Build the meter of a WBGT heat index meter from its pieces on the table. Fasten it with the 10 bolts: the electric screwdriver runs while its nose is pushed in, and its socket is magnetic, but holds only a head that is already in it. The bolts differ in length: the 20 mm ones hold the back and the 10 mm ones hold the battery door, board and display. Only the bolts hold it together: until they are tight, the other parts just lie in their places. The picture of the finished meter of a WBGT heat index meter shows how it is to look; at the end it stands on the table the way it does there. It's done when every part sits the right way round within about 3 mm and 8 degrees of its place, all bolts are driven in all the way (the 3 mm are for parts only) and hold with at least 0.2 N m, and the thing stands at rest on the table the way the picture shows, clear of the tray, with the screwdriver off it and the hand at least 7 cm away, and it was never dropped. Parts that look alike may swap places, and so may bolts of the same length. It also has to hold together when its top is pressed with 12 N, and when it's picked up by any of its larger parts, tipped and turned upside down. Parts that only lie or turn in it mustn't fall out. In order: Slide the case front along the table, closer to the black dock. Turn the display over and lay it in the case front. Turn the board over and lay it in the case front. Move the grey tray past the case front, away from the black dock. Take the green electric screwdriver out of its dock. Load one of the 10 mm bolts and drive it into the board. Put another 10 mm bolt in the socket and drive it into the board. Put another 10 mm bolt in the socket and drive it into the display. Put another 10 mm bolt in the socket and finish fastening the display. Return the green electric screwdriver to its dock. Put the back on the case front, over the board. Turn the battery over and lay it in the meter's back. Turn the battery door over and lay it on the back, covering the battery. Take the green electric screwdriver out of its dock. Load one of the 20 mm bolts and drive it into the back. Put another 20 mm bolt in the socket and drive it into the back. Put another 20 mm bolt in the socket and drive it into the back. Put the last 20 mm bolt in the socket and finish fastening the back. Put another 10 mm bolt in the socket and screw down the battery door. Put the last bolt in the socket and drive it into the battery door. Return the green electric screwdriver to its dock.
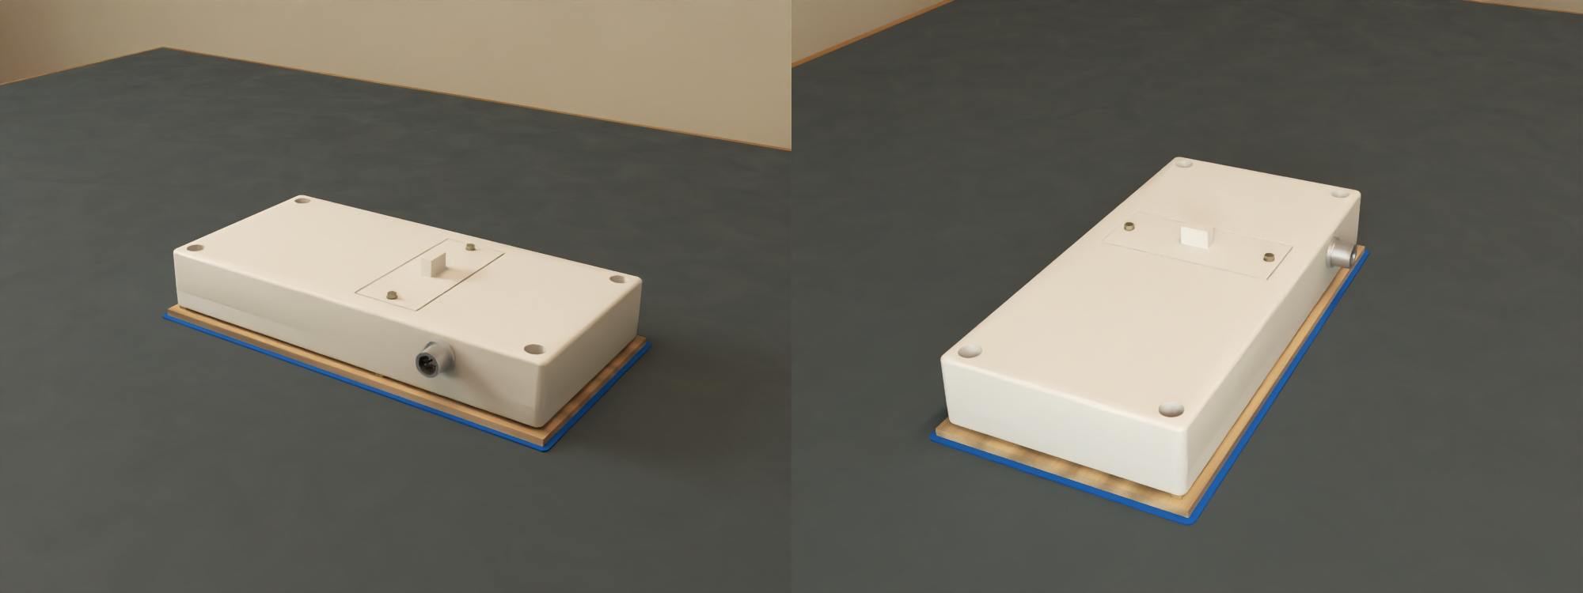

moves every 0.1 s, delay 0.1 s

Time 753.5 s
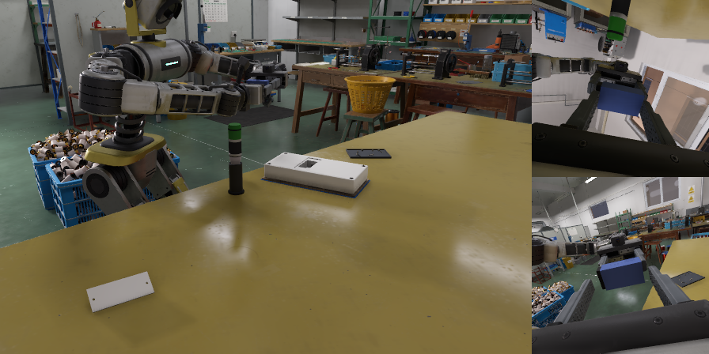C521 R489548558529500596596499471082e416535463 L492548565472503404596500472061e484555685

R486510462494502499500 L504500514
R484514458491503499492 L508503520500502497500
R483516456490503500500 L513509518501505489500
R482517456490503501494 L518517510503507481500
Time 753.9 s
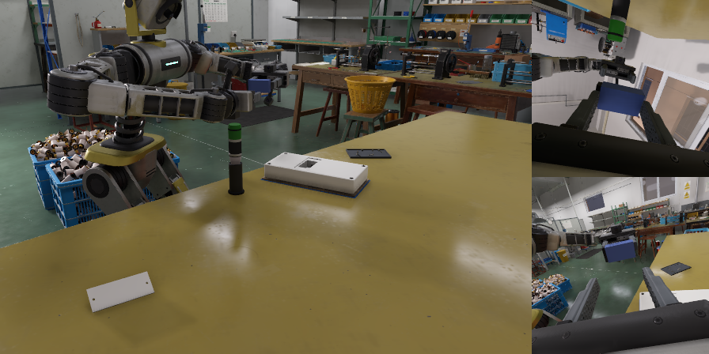C521 R484551542532507594595496468065e401534461 L494548570472504404596498471061e482555689

R482518456489503501500 L521525498504510476500
R481518455489504502500 L520527491505512474500
R481518454489504503500 L517524491506512474500
R482517454488504503495 L514521494507513474500
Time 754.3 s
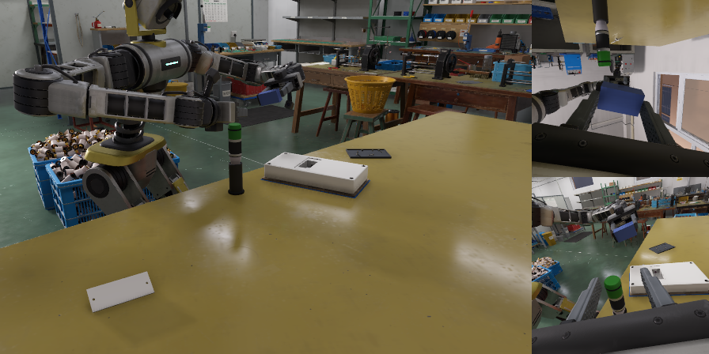C521 R476559522537522590593492464059e385534461 L503558571462520410585470457061e487555682

R482517455488504504500 L514522494508514474500
R482518455488505505500 L515523494508514475500
R481518454488505506500 L516524494509515476500
R481517454487505507496e484505506 L517523494510516476500
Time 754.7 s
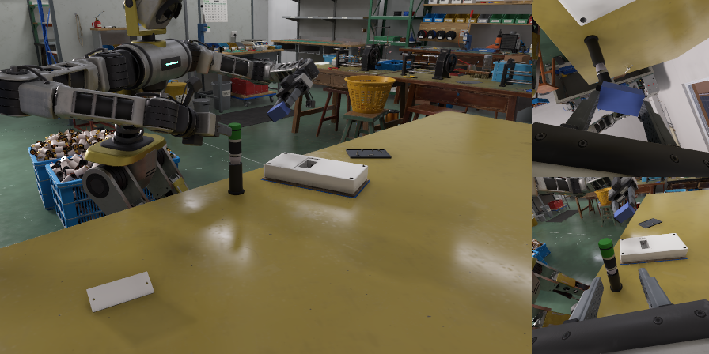C521 R468567502541540582591491459054e374535464 L509568568457546422557447437061e494552671

R482517454488506508500 L518523494511516476500
R482517454488506508500 L519523494511516477500
R480517455488506508500 L519522495512517478500
R480517455488507509496 L518522496513517479500
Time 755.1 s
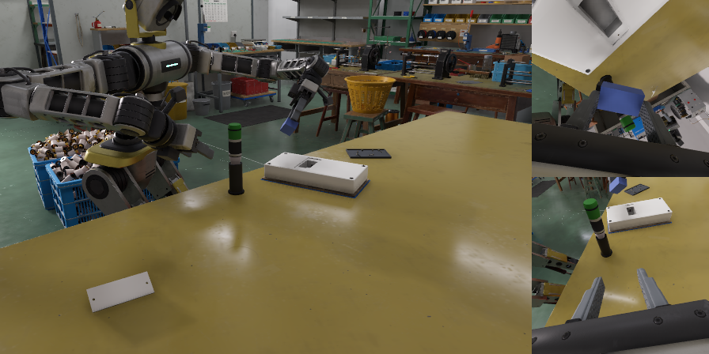C521 R460574482543559569588492453050e368536466 L517578566461572443519445419061e500548657

R480518454488508510500 L516521497514516479500
R480518454487508511500e498502501 L515521498515516480500
R479517453488508511500 L514520499516517480500e502485471
R479516453488509512495e503500499 L514521499516516481500
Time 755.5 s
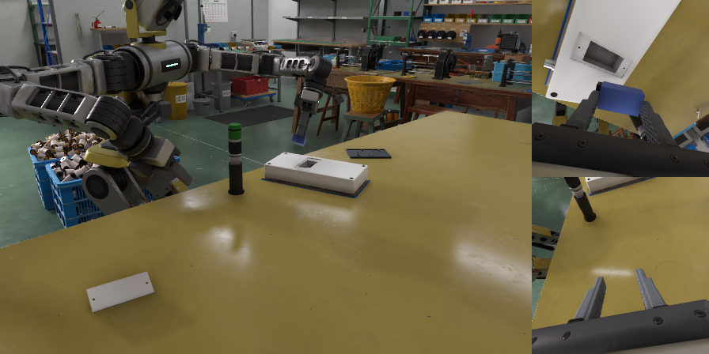C521 R451582462540576552583495444046e366536467 L524588565475592469482464408061e502542644

R479517453488509512500 L512522499515514483500
R480517453488509513500 L509522501513511487500
R480516453488510513500 L506514501509508491500
R480519455488511514496 L502508501505504494500
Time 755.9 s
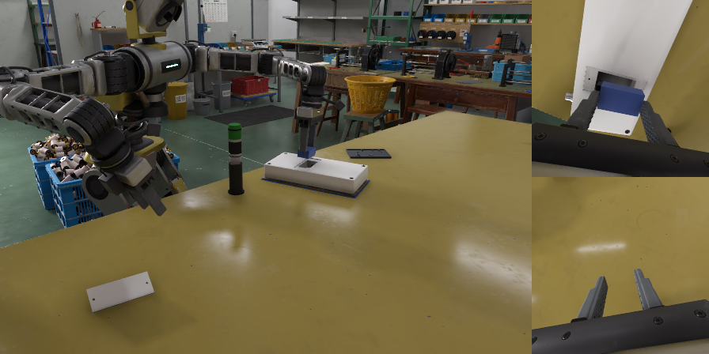C521 R442589440530590532575499434041e368536466 L529597565495600495456493410061e502539633

R480523456487512515500 L500503501502502497500
R482529462487512516482 L500500500
R486535472488512515500e516498495
R492533483490510512495
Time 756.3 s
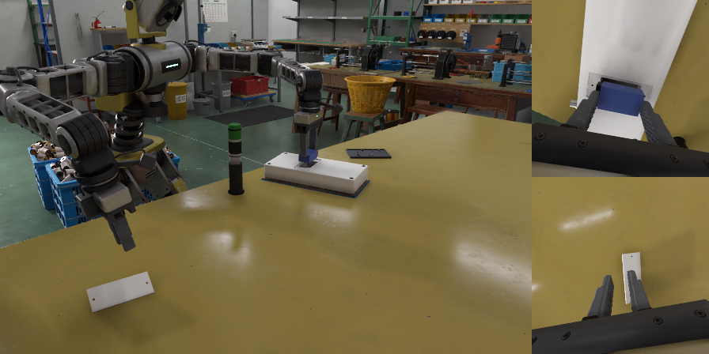C521 R433599422513598511562501421019e373536464 L530599565500600500452500412061e502539631

R496525493493507508500
R499516498496504505500
L500500500
hold
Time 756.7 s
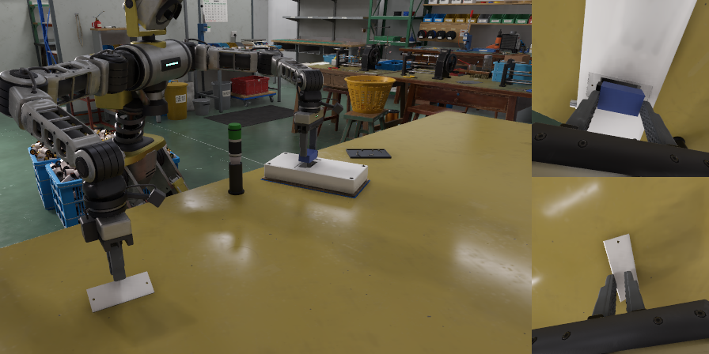C521 R431611417500600500552500415014e378536463 L530599565500600499452500412061e502539631

hold
hold
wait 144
L500502500501500501500
L499505500502499502500
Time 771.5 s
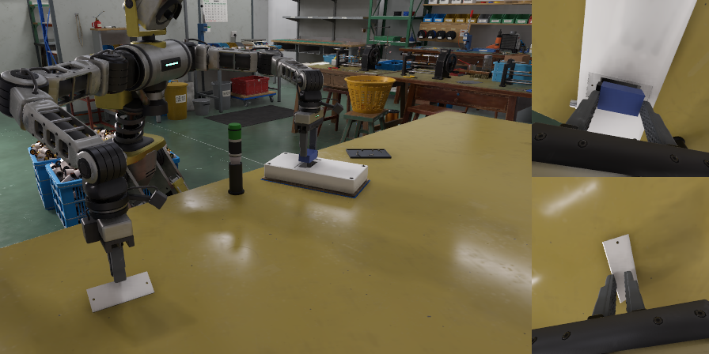C521 R431611417500600500552500415014e378536463 L530599565500600499452499412061e502539631

L499506500502499503500
L500505500501500503500
L500505500501500502500
L500505500
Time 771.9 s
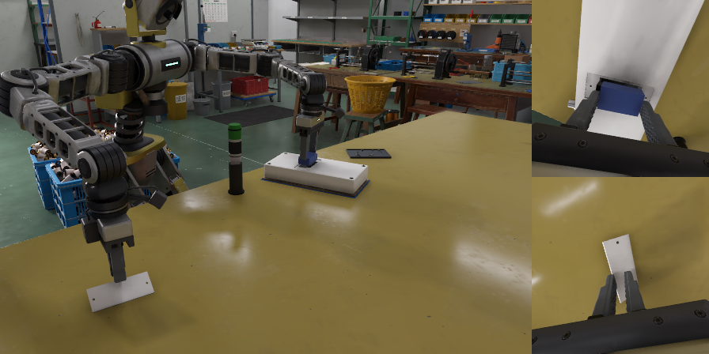C521 R431611417500600500552500415014e378536463 L530602565496600502453499412061e501540629

L500505500
L500504500
hold
L501500499
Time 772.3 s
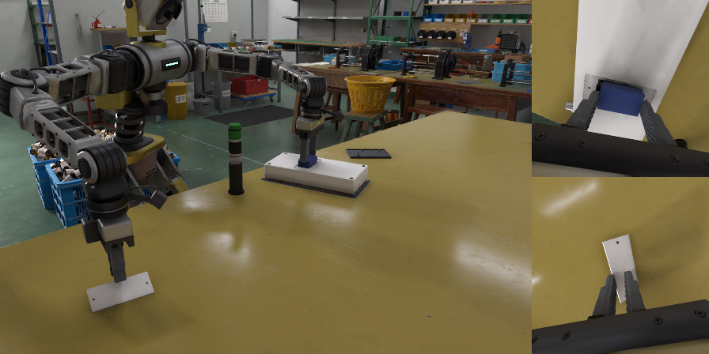C521 R431611417500600500552500415014e378536463 L530604565495600502453500412061e501541628

L502500499
L501500500499500499500
L500500500498500497500
L500501500498500496500
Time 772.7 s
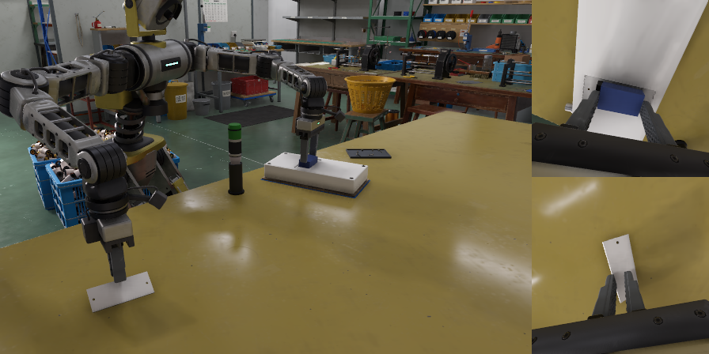C521 R431611417500600500552500415014e378536463 L530604565497600501453499412061e501541628

L499503500498500496500
L499505500
L500506501
L500506500
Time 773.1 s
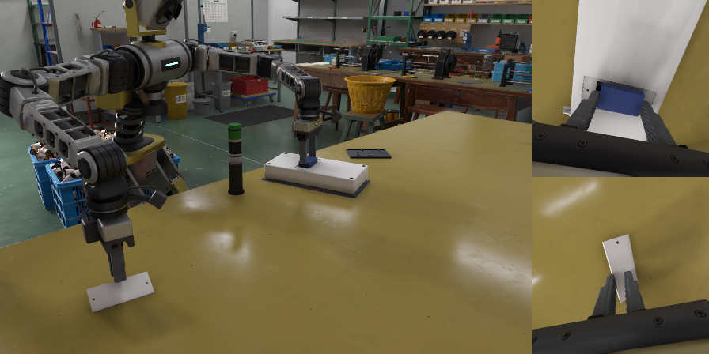C521 R431611417500600500552500415014e378536463 L530605565501600499453500412061e501541631

L500506500
L499505500
L499505500
L500504500
